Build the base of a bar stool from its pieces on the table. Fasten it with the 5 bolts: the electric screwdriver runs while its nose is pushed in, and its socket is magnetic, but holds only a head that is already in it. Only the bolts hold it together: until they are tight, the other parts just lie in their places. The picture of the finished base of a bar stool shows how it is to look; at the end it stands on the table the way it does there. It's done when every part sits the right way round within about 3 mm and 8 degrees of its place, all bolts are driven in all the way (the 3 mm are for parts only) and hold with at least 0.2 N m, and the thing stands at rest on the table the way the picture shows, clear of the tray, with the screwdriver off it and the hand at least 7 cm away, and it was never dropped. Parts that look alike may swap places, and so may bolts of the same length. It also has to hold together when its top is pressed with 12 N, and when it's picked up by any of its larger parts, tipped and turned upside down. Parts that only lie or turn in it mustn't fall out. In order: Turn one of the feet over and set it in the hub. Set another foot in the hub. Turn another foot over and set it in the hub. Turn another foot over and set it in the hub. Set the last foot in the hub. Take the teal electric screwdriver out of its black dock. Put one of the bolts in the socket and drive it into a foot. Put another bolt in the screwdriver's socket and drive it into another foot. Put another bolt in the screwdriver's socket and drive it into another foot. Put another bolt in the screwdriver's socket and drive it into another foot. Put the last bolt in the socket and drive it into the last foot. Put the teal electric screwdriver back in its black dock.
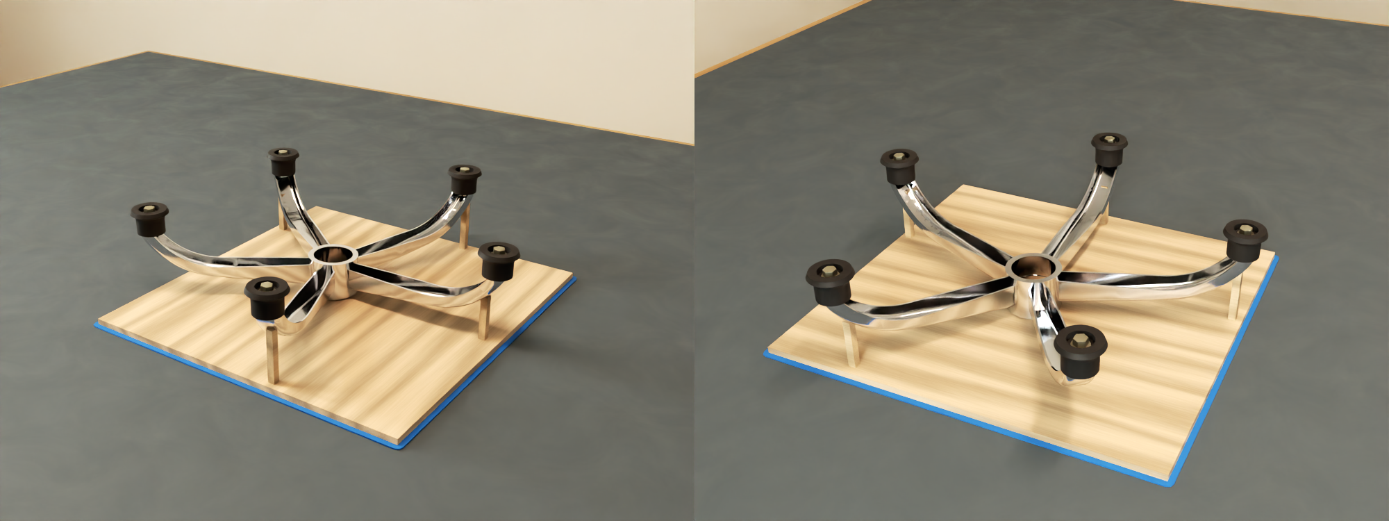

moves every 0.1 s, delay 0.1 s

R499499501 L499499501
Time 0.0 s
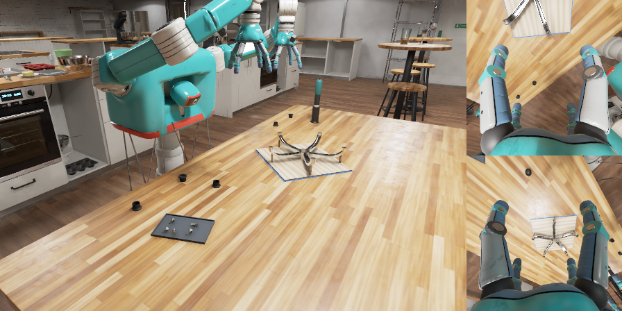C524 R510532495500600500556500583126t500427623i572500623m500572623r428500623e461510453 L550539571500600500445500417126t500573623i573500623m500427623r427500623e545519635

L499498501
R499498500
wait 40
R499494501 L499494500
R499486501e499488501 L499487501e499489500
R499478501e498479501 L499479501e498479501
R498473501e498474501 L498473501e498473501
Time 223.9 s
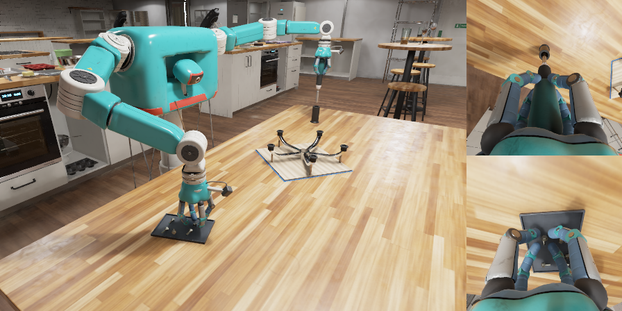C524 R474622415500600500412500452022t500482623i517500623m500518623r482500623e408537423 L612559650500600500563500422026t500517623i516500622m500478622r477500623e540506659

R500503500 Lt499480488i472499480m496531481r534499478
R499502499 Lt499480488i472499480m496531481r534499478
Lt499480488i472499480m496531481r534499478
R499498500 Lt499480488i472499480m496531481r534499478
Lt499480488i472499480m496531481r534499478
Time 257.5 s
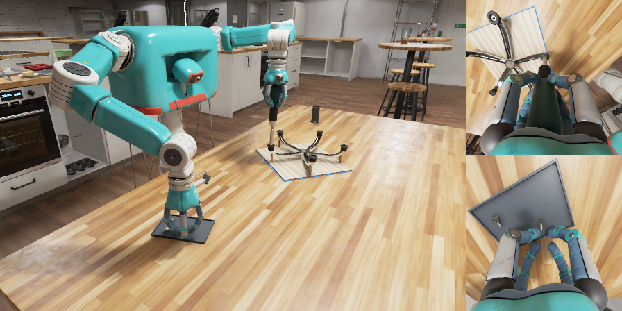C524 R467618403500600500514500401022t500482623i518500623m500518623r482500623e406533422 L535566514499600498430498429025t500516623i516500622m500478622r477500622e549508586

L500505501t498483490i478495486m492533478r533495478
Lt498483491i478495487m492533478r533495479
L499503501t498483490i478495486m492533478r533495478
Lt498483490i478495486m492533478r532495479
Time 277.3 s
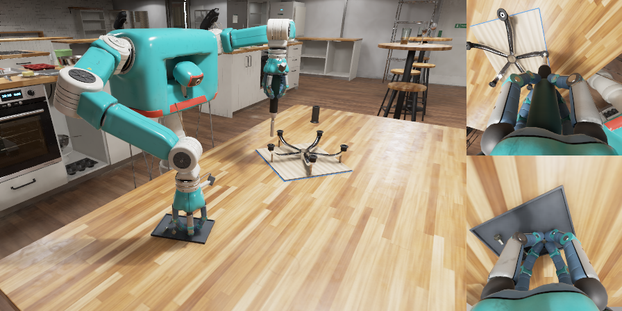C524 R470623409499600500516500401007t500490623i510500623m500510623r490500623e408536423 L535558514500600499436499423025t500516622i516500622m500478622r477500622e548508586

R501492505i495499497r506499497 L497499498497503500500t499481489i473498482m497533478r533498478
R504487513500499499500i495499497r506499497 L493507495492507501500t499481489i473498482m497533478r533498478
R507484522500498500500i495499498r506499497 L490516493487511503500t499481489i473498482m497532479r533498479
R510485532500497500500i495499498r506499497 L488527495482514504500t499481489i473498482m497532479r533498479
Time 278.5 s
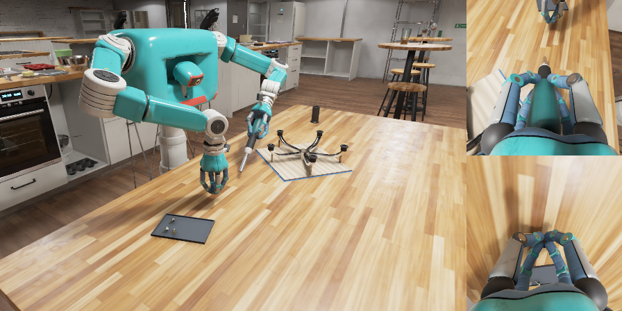C524 R484617451499600500537500407006t500490623i509500623m500510623r490500623e420537425 L516596513466559426422439487025t500516622i516500622m500478622r477500622e549552620

R505504519500497499500i496499498r506499497 L486517503484497504500t499481489i473498482m496532479r533498479
R504504513500498500500i496499498r506499497 L489513499487497503500t499481489i474498482m496532479r532498479
R504504513500498500500i496499498r506499497 L488514499488498503500t499481490i474498483m496533479r532498479e486519504
R504505511500498500500i495499498r506499497 L489515498488497503500t499482489i474498482m496533478r533498478
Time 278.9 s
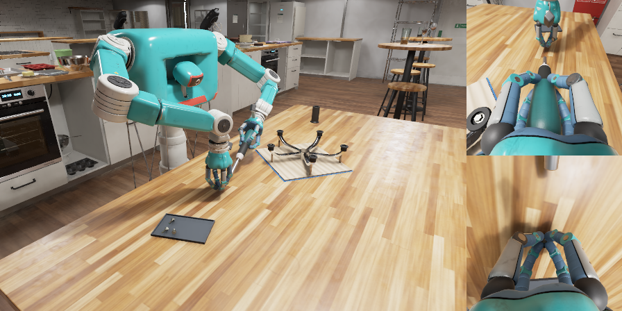C524 R487620460500600500542500409006t500490623i510500623m500510623r490500623e426541428 L509605513466536413426432501025t500516622i516500622m500478622r477500622e540566628

R502507509500498500500i495499498r506499497 L486518494488497502500t499482489i474498482m496533478r533498478
R501506506i495499498r506499497 L487517492490497501500t499482489i474498482m496532479r533498479
R501503503i495499498r506499497 L491510493t499482489i474498482m496532479r532498479
R500501500i495499498r506499497 L495504495498499500500t499482489i474498482m496532479r532498479
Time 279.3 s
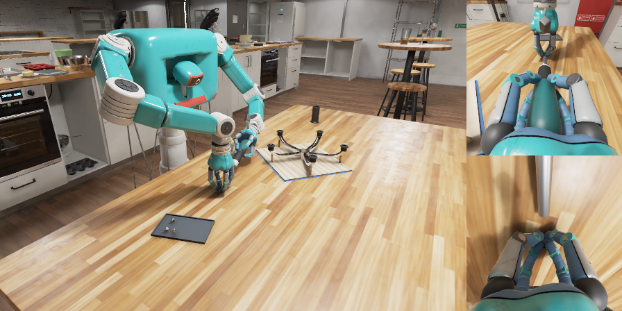C524 R488623463500600500544500410006t500490623i510500623m500510623r490500623e429543430 L504612510469521407429430508025t500516622i516500622m500478622r477500622e523585631

Ri495499498r506499497 Lt499482490i474498483m496533479r533498479
R499498500t500502499i498499499m500497499r503499499 Lt499482489i474498482m496533478r533498478
Rt500500501i500500499m500500501r500500501 Lt499482490i474498483m496532479r533498479
Rt500498500i502500500m500502500r498500500 Lt499482490i474498483m496532479r532498479
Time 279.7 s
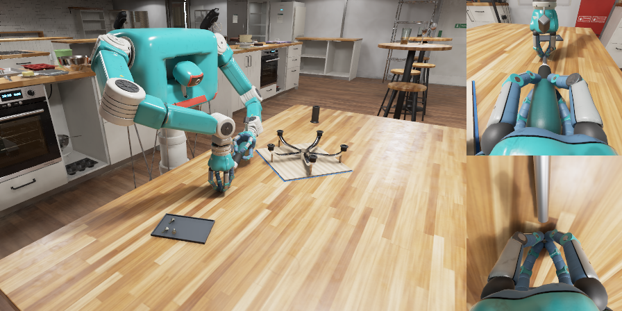C524 R488624463500600500544500410007t500490623i510500623m500510623r489500623e429544430 L504613509469520407428431509025t500516622i516500622m500478622r477500622e520587630

Rt500497500i503500500m500503500r497500500 Lt499482490i474498483m496532479r532498479
Rt500496499i504500500m500504499r496500499 Lt499482490i474498483m496533479r533498479
Rt500492500i508500500m500508500r492500500 Lt499482489i474498482m496533478r533498478
Rt500492500i508500500m500508500 Lt499482490i474498483m496533479r533498479
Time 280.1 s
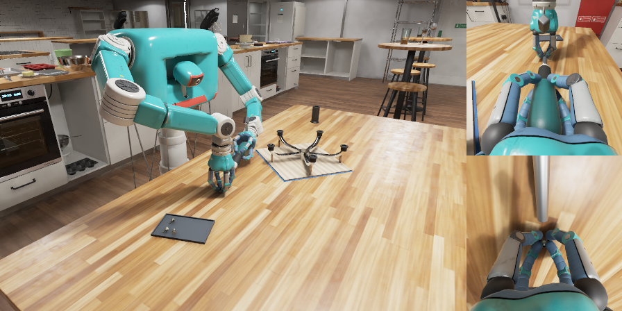C524 R488624463500600500544500410013t500487623i513500623m500513623r486500623e429544430 L504613509469520407428431509025t500516623i516500622m500478622r477500622e520587630

Rr494500500 Lt499482489i474498483m496532479r532498479
Ri504500500 Lt499482489i474498483m496532479r532498479
Lt499482490i474498483m496533479r533498479
Lt499482490i474498483m496533479r533498479
Lt499482490i474498483m496533479r533498479
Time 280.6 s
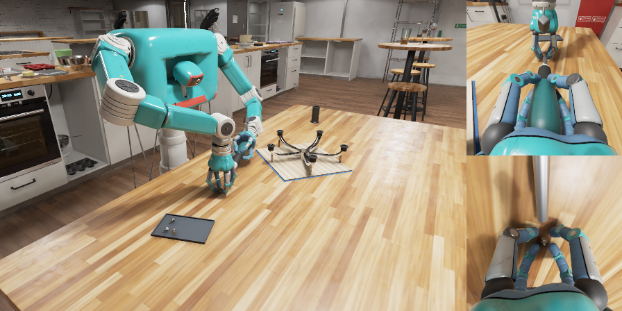C524 R488624463500600500544500410028t500479623i520500623m500521623r480500623e429544430 L504613509469520407428431509025t500516623i516500622m500478622r477500622e520587630

R499498499 Lt499482490i474498483m496532479r532498479
R498497497 Lt499482490i474498483m496532479r532498479
R497497495 L499498499t499482490i474498483m496533479r533498479
R497498494 L498499496t499482490i474498483m496533479r533498479
R497498493 L497499493t499482490i474498483m496533479r533498479
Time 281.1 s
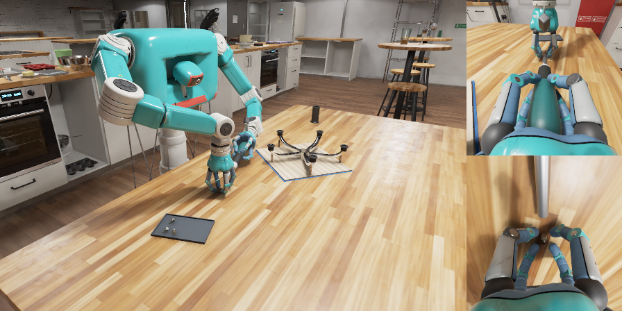C524 R488623461500600500544500410028t500479623i521500623m500521623r479500623e429543430 L504613509469520407428431509025t500516623i516500622m500478622r477500622e520587629

R497498493 L496499493t499482490i474498483m496532479r532498479
R497498495 L497499493t499482489i474498483m496532478r532498479
L498500493t499482489i474498483m496533478r533498479
L498499495t499482489i474498483m496533478r533498478
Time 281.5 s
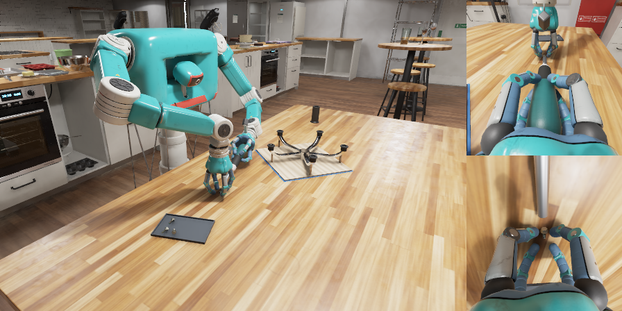C524 R487623459500600500544500410028t500479623i521500623m500521623r479500623e427543429 L503614505469520407428431509025t500516623i516500622m500478622r477500622e520588626

Lt499482490i474498483m496532479r533498479
Lt499482490i474498483m496532479r532498479
Lt499482490i474498483m496532479r532498479
Lt499482489i474497483m496533478r533498478
Lt499482489i474497483m496533478r533498478
Lt499482489i474497483m496532478r532498479
